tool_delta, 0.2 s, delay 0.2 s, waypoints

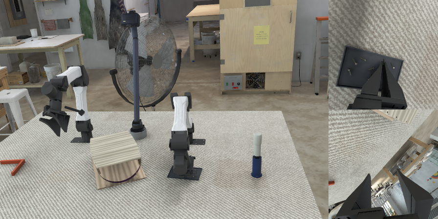R -532 625 1370, -1 71 -71, 70 -50 -51, 69. L 54 834 1316, 18 92 35, 97 -11 -21, 6. Camera 852, -3 37 93, 100 8 0

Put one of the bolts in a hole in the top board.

R500500500500500500500 L493494486500500499497
